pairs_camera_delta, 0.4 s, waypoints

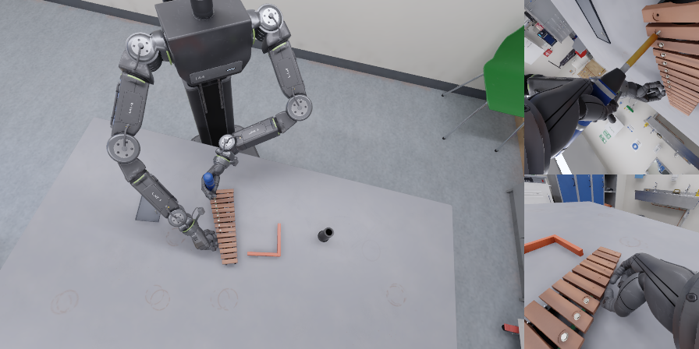R -182 263 1094, 53 19 83, 25 89 -37, 3, tips 14 28 91, 15 51 92, 5 37 63, -8 34 55, -18 33 50. L -178 80 1019, 21 94 -28, 96 -25 -10, 0, tips 15 -50 100, 18 -59 104, 4 -34 103, -10 -48 102, -22 -49 91. Base. Camera 1137, 5 -40 -92

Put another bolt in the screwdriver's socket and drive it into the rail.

R: position x=+0 y=+0 z=+0 rotation rx=+0.1 ry=+0.0 rz=+0.0 thumb thumb_x=+0 thumb_y=+0 thumb_z=+0 index index_x=+0 index_y=+0 index_z=+0 middle middle_x=+0 middle_y=+0 middle_z=+0 ring ring_x=+0 ring_y=+0 ring_z=+0 little little_x=+0 little_y=+0 little_z=+0 | L: position x=+0 y=+1 z=+3 rotation rx=+0.3 ry=-0.1 rz=+0.1 thumb thumb_x=+1 thumb_y=-15 thumb_z=-8 index index_x=+0 index_y=+6 index_z=-1 middle middle_x=+0 middle_y=+4 middle_z=-2 ring ring_x=+0 ring_y=+0 ring_z=+0 little little_x=+0 little_y=+1 little_z=+0 | base forward=+0 left=+0 turn_left=+0.0
